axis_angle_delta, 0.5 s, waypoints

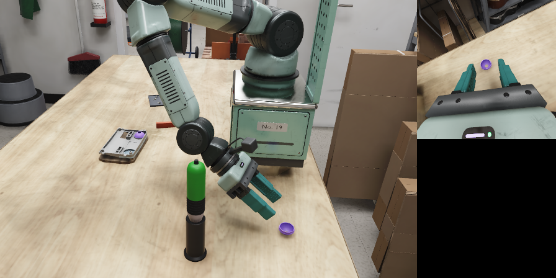R 4 315 75, -77 24 -59, 31 95 -2, 51. Camera 110 936 563, 5 -88 -47, -100 -7 3

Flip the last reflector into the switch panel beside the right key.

position: -3.8 0.4 -5.4; rotation: 0.47 0.26 0.85 3.0; gripper: 4.7
